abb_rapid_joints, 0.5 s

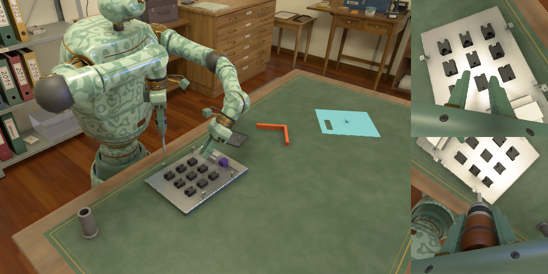R joints 127 50 -97 127 -106 109 6, 401 -188 238, 1 0 -100, 57 -82 0, 38. L joints 93 2 -93 58 -83 81 -119, 520 -112 93, -33 -53 -78, -64 73 -23, 29. Torso joints 231. Base. Camera 930 -903 775, -38 73 -57, 89 45 -1
T_ROB_R: MoveAbsJ [127.4,49.9,-97.4,127.2,-105.7,108.9,6.4], vmax, fine, tool0;
T_ROB_R: g_MoveTo 37.7;
T_ROB_L: MoveAbsJ [93.4,1.6,-92.5,58.0,-82.6,81.5,-119.1], vmax, fine, tool0;
T_ROB_L: g_MoveTo 29.1;
Set_torso [230.7];
Set_base [0.0,0.0,0.0];

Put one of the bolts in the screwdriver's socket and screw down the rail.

T_ROB_R: MoveAbsJ [133.9,66.6,-101.1,131.5,-108.6,117.0,-9.4], vmax, fine, tool0;
T_ROB_R: g_MoveTo 27.7;
T_ROB_L: MoveAbsJ [105.5,2.8,-102.9,68.9,-93.8,85.6,-139.6], vmax, fine, tool0;
